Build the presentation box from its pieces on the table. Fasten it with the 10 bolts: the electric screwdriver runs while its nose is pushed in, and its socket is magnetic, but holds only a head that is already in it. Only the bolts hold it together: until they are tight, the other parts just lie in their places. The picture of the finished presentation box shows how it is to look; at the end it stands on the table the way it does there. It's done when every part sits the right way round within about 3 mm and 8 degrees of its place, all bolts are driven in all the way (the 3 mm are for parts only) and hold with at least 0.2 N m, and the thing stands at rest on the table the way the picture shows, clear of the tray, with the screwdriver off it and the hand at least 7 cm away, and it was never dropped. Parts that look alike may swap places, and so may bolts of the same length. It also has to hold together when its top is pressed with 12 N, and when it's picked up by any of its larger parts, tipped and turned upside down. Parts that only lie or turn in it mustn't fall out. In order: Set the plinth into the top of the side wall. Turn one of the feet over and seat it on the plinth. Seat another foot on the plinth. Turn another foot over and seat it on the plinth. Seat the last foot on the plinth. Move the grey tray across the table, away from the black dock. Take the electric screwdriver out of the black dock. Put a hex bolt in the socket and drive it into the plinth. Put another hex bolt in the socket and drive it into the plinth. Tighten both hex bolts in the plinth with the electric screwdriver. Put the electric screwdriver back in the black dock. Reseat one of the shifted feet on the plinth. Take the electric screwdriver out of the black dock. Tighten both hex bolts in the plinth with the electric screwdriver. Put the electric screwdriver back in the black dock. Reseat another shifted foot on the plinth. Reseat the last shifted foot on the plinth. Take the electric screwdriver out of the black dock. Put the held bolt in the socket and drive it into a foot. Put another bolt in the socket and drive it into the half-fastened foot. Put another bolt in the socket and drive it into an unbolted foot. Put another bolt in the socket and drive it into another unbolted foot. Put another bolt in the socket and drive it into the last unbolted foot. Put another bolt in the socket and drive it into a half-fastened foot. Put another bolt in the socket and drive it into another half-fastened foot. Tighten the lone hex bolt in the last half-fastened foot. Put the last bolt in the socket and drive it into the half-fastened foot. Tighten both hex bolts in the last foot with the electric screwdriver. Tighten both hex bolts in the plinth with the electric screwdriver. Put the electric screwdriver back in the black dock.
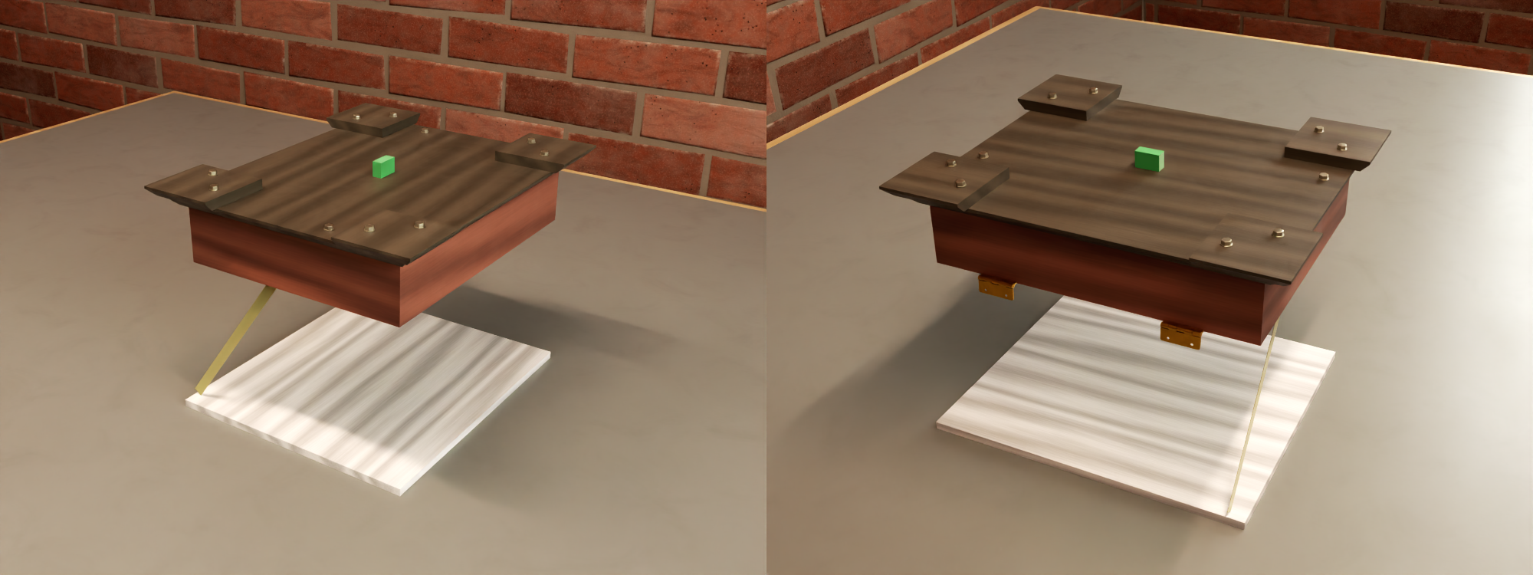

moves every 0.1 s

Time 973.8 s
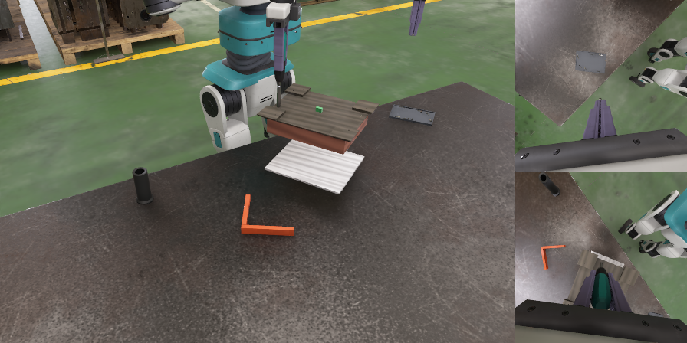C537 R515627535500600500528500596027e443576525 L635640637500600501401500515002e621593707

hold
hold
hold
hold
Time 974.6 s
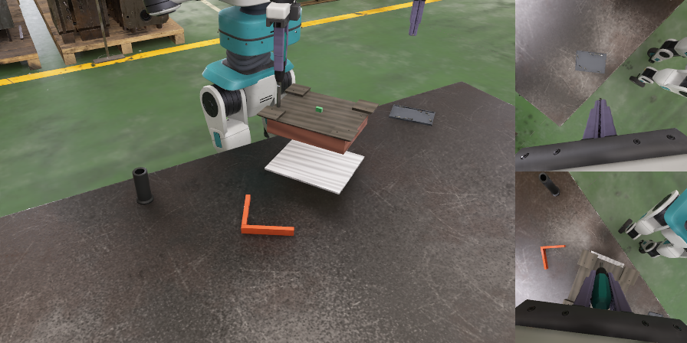C537 R515627535500600500528500596027e443576525 L635640637500600501401500515002e621593707

hold
hold
hold
hold
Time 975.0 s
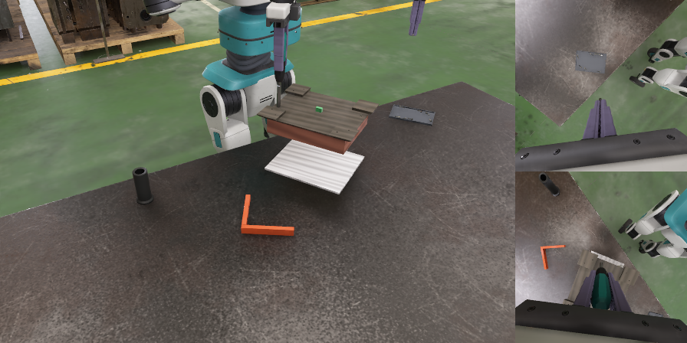C537 R515627535500600500528500596027e443576525 L635640637500600501401500515002e621593707

hold
hold
hold
hold
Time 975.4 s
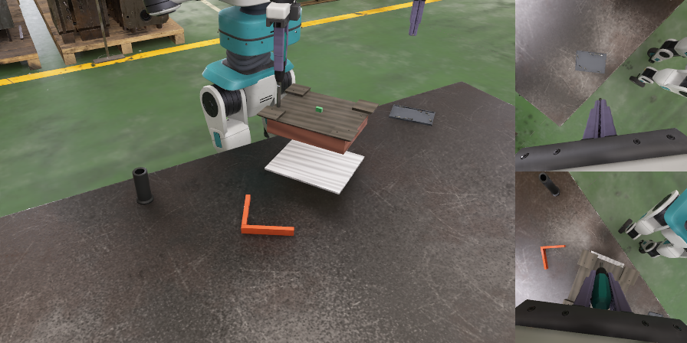C537 R515627535500600500528500596027e443576525 L635640637500600501401500515002e621593707

hold
hold
hold
hold
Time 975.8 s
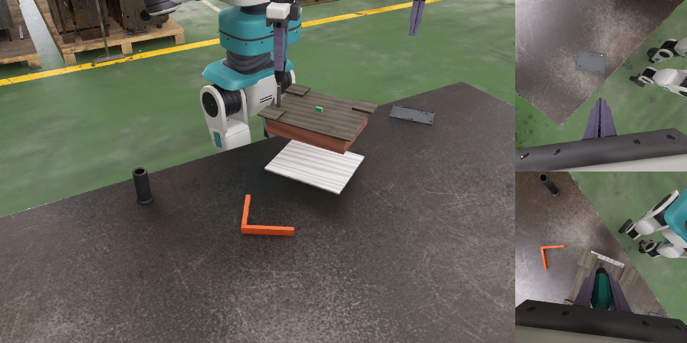C537 R515627535500600500528500596027e443576525 L635640637500600501401500515002e621593707

R500501500
hold
hold
hold
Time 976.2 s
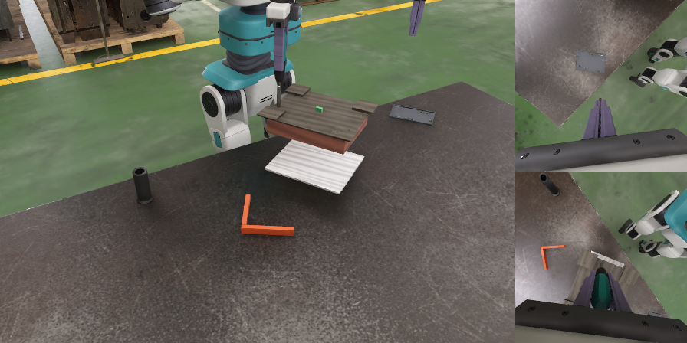C537 R515627535500600500528500596027e443576525 L635640637500600501401500515002e621593707

hold
hold
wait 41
R500500500
R500498500
